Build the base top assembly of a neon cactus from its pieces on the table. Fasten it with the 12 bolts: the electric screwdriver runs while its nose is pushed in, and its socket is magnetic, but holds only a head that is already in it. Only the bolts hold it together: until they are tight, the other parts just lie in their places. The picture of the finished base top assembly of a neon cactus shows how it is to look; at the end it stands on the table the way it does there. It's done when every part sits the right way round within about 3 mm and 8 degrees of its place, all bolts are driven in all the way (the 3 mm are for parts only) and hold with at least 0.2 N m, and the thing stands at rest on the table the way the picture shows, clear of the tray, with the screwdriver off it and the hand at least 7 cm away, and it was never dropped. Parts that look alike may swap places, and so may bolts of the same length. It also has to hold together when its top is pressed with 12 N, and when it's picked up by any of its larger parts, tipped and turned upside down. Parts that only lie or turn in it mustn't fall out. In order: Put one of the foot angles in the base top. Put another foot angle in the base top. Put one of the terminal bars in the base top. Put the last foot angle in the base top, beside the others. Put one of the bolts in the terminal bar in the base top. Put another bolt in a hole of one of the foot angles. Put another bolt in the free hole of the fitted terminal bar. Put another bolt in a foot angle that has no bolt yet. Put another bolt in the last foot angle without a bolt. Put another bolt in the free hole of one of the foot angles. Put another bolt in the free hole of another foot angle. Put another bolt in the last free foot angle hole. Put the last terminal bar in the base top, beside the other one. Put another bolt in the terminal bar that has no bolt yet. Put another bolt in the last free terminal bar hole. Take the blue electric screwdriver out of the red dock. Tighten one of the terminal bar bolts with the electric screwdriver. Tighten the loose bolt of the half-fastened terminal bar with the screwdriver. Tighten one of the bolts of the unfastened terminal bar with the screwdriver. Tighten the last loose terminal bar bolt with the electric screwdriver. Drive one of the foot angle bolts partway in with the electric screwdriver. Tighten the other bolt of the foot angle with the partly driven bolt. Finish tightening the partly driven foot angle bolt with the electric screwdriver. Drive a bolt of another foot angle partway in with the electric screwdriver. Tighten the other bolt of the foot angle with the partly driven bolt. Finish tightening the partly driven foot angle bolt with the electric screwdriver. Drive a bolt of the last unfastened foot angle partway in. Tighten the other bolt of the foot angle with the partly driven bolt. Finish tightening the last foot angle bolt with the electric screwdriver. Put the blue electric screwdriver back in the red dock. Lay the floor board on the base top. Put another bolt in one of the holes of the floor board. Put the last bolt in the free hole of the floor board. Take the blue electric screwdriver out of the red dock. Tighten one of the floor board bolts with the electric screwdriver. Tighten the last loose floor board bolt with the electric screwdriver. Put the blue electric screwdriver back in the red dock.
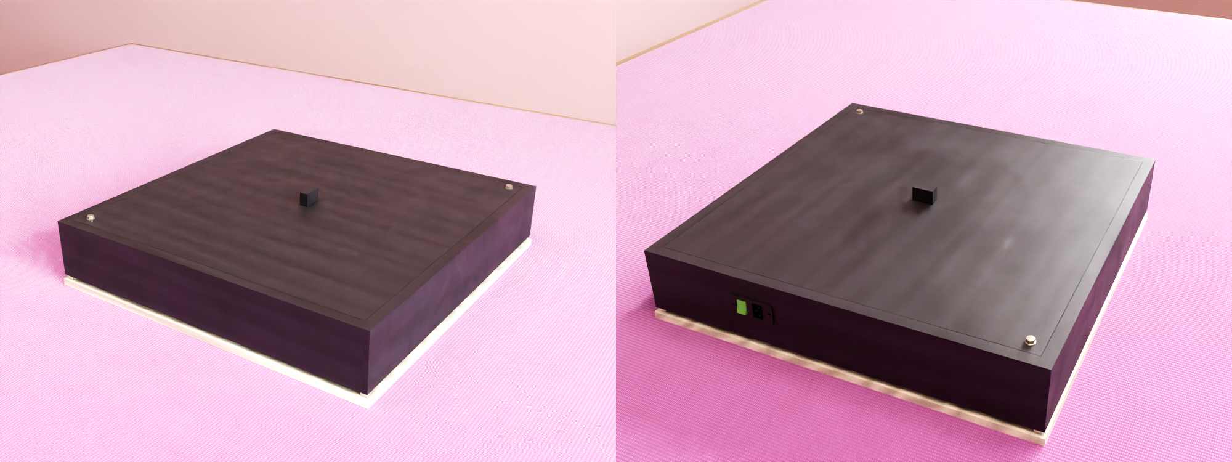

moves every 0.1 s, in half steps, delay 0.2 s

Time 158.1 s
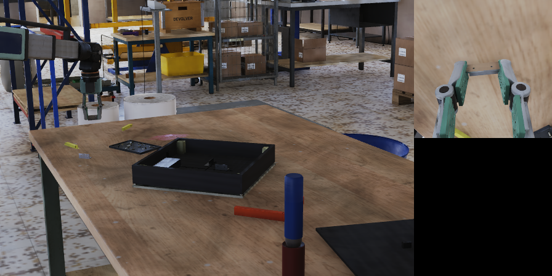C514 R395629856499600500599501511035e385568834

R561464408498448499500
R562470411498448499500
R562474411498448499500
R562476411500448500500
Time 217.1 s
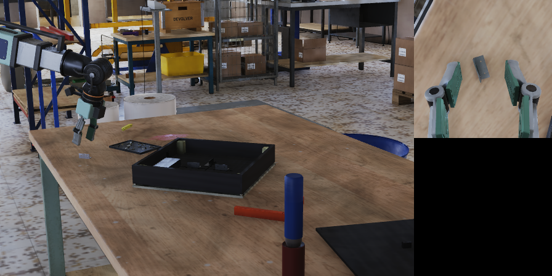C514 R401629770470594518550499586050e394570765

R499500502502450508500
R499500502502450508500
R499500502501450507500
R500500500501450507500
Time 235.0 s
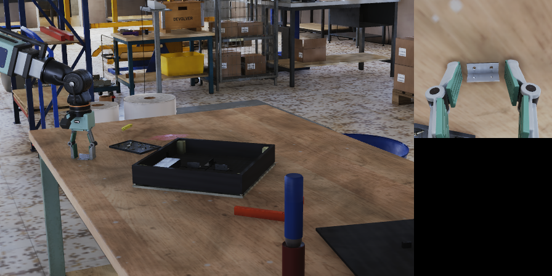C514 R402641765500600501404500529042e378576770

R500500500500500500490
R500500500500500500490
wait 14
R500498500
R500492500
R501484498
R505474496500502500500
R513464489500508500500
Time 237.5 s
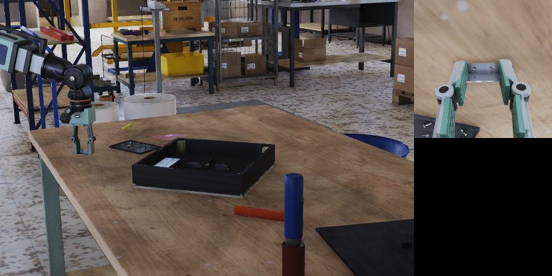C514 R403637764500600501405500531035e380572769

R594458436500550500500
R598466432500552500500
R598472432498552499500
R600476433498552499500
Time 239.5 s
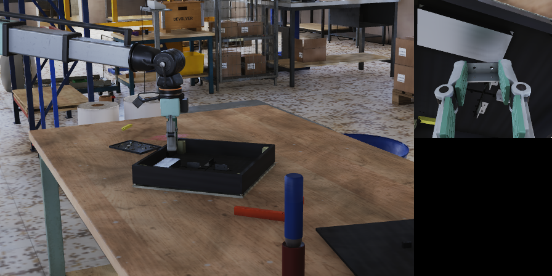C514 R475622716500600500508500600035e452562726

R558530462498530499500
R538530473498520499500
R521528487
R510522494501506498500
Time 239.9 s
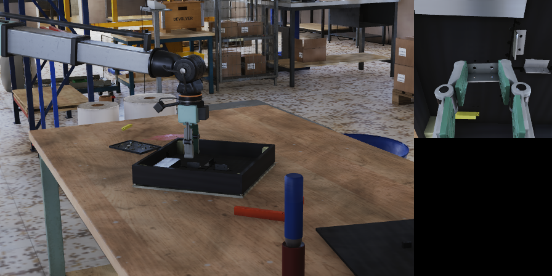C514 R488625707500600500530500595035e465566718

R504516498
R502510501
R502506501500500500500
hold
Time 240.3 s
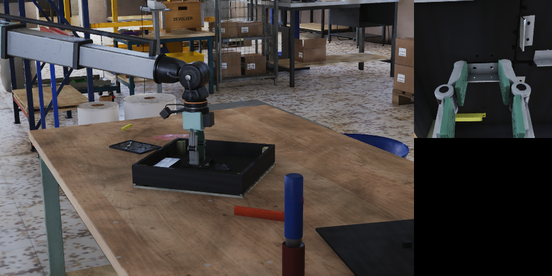C514 R490629706501600500535500594035e468569716

hold
hold
hold
hold
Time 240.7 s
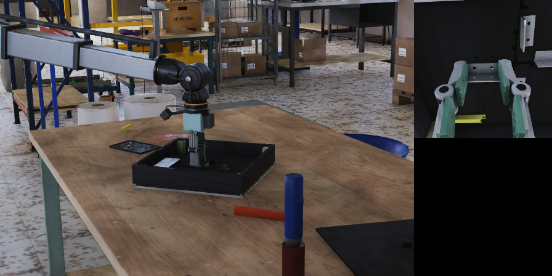C514 R491630706501600500535500594035e468570716

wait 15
R500504500
R499512502
R499520502
R499524502499500497500
R499524502
R498522499
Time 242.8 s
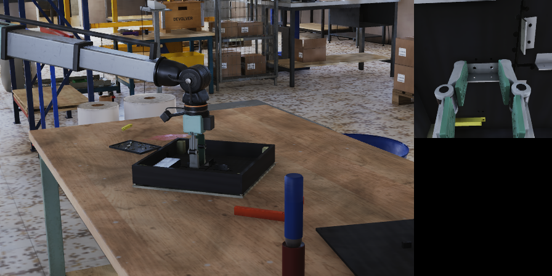C514 R491632706500600500535500594035e468571716

R498518499
hold
hold
hold
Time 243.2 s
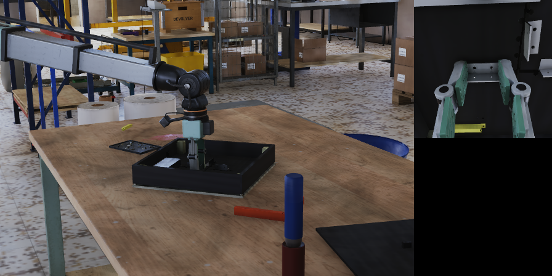C514 R490635706502600499535500594035e467574716

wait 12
R501500503
hold
hold
hold
hold
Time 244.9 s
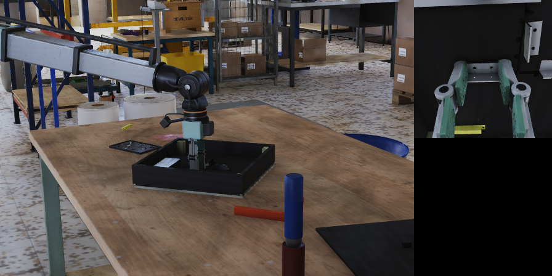C514 R490635706502600499535500594035e467574717

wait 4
R500500500497498498500
R500500500494498499500
hold
R500500500496500500500
hold
hold
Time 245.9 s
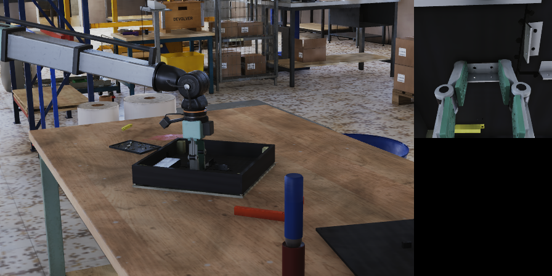C514 R490635706502600497535502594035e467575718

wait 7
R500502500
hold
R500504500
R500504500
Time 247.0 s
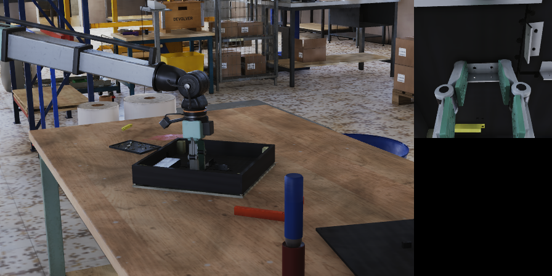C514 R490636706502600496535503594035e467575718

R500504500
R500504500
hold
R500504500
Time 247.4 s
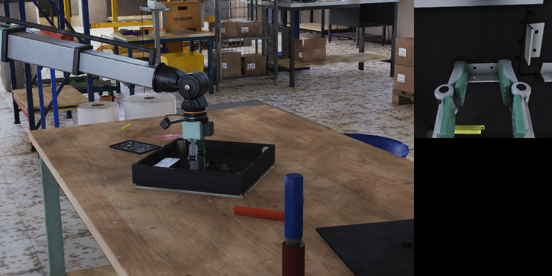C514 R490636706502600496535503594035e467575718

hold
R500500500
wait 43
R500500500500500500515
R500500500500500500507
hold
hold
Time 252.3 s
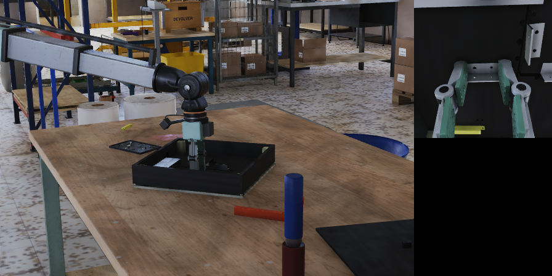C514 R490636706502600496535503594035e467575718

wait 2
R500498500
R500492500
R500484500
R499472502
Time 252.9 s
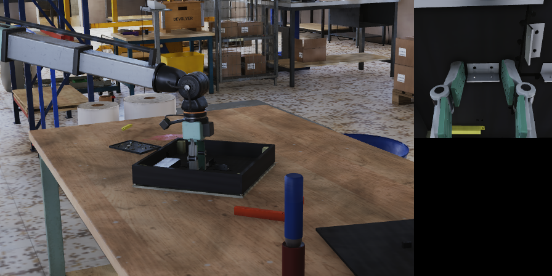C514 R490636706502600496535503594042e467575718

R491464511501502503508
R482458529503508506500
R466458552506514513522
R451460578510522519500
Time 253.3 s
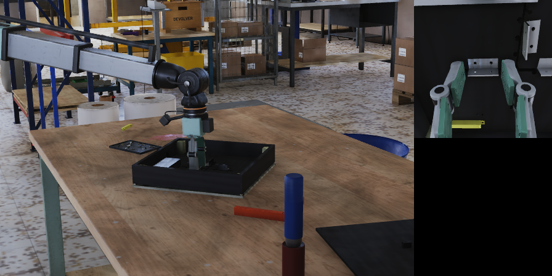C514 R490634706502600496535503594042e466572718

R439466599512528523512
R434472612515530527500
R429478616516532528513
R431480617519532527500
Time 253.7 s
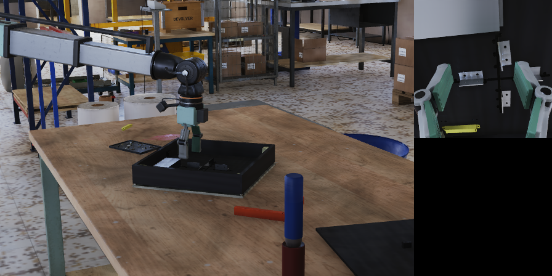C514 R484627716494600501543502590080e465567725

R430484619519532527503
R429486621522534526500
R429490621522534526500
R429492621523534524500
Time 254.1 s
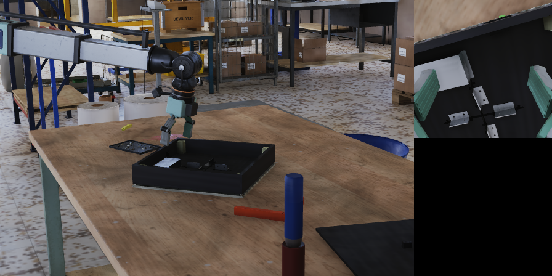C514 R474623734481598512558501582096e461565736

R429494618524532523500
R426496619527532522500
R427496622528532520500
R428496623528534520500
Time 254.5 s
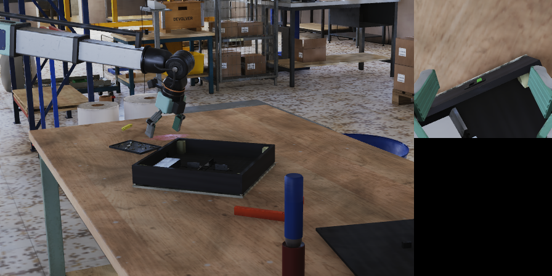C514 R463622753472592527571501570096e455566745

R429496621529534518500
R431500622530534517500
R435502615528532516500
R441506604527530513500
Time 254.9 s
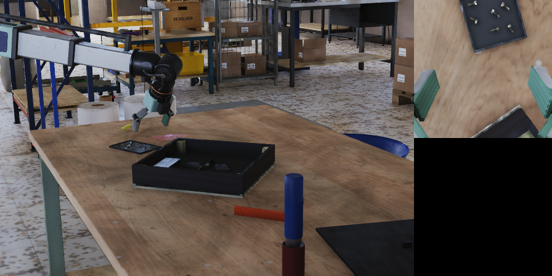C514 R452621772469584544582500557096e446570752

R449510586522526510500
R462514563517520507500
R475518544511512504500
R486520524
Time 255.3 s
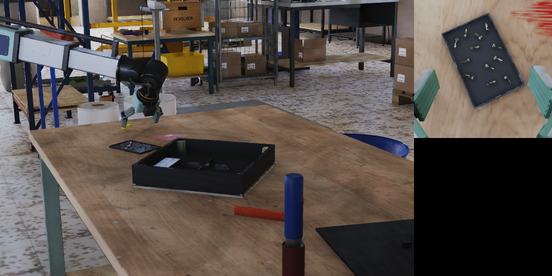C514 R442622788472575560590500543096e435575759

R496520511
R498516503502502501500
hold
hold
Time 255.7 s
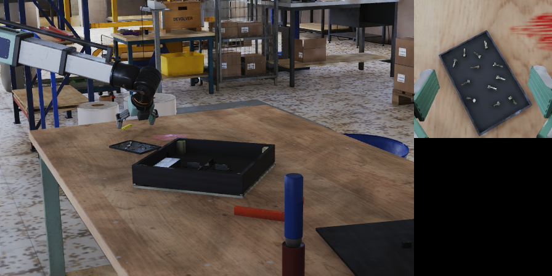C514 R439624793474571565592500538096e430579762

hold
hold
hold
hold
hold
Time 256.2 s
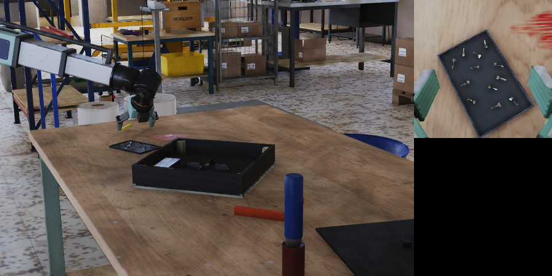C514 R439626794474571566593500537096e430580762

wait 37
R500496500
R500490500502500501466
R499484506504498500500
R495484518508496502460
R492492535515494506460
R488504550522490510460
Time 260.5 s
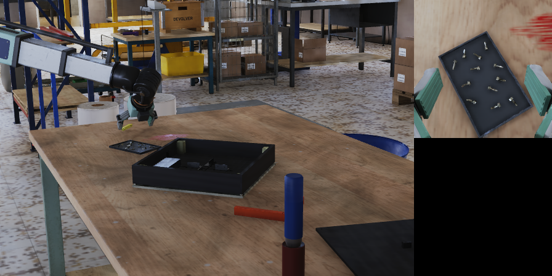C514 R439625794473570566593499538078e430579761

R483526562527488513460
R481542563527488513477
R483550550522490510500
R488550533515494506500
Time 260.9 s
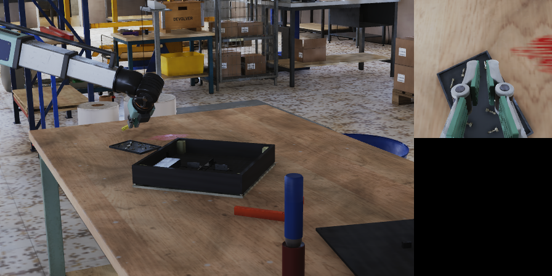C514 R437626801467561572591500542011e432583764

R496540516
R499532506
R501522503
R500516500
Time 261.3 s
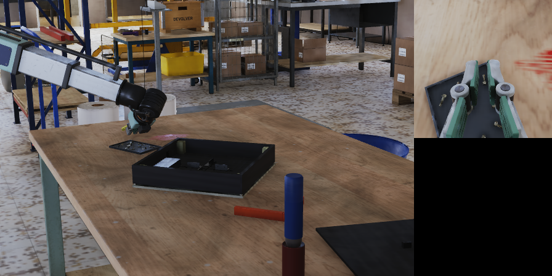C514 R435633807462554575589499545010e434594768

hold
hold
hold
hold
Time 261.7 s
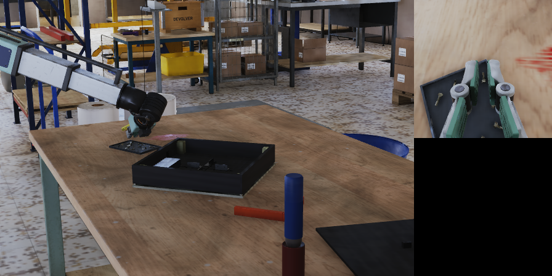C514 R435635807462554575589499545010e434597768

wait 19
R500502500
R500506500
R500510500
R502514501
R502514501
R502512501
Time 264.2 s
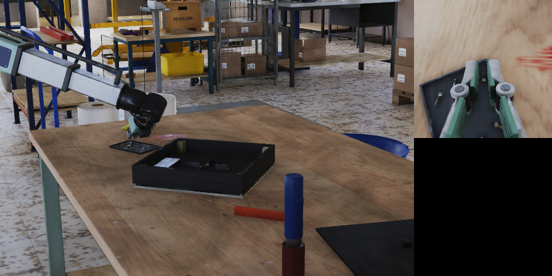C514 R435636807462554575589499545010e434597768

R500508500
hold
hold
R498502499
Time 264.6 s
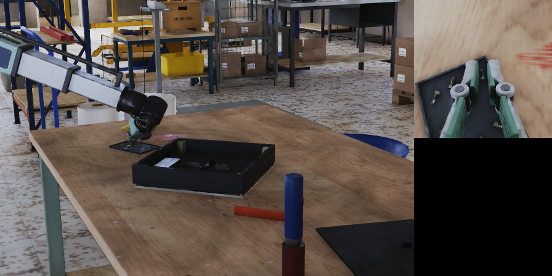C514 R435638807462554575589499545010e434599768

R497502498
hold
R495500497
R495500497
R495500497
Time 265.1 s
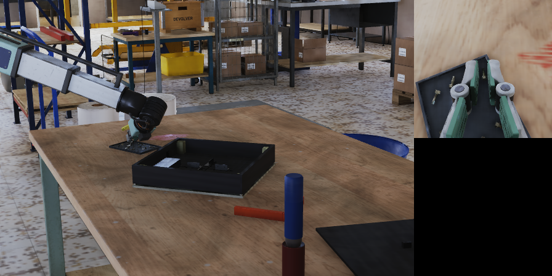C514 R435638807462554575589499545010e434599768

hold
hold
R500500500
R502500501
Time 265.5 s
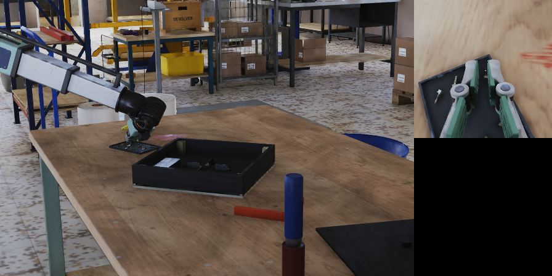C514 R434638806462554575589499545010e433599767

hold
R502502501
R502502501
hold
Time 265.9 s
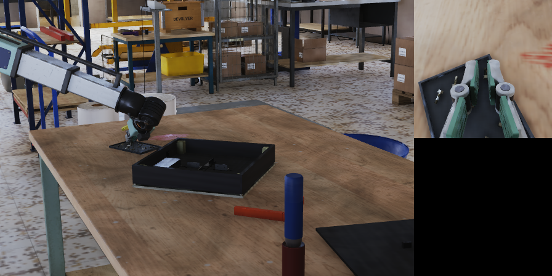C514 R434639806462554575589499545010e433599767

R500502500
R500504500
hold
R500504500
hold
